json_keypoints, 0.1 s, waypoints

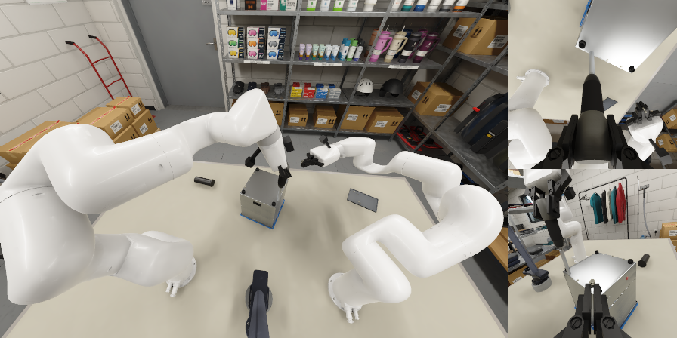R 490 -167 1027, -49 87 -9, 86 47 -18, 2. L 328 -50 1143, 6 -42 -91, 99 14 0, 34. Camera -81 9 1568, 68 8 -73, 11 -99 0
{"right": {"points": [548.6, -271.1, 1038.0, 480.0, -172.3, 1029.4, 499.4, -161.8, 1025.4]}, "left": {"points": [321.0, -0.2, 1251.7, 354.9, -46.7, 1143.0, 301.7, -54.3, 1143.0]}}

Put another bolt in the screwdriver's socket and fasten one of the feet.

{"right": {"points": [543.1, -257.5, 1032.1, 473.8, -159.0, 1027.1, 492.8, -148.1, 1026.7]}, "left": {"points": [320.5, 0.1, 1246.9, 348.0, -47.7, 1138.5, 308.6, -53.1, 1138.2]}}
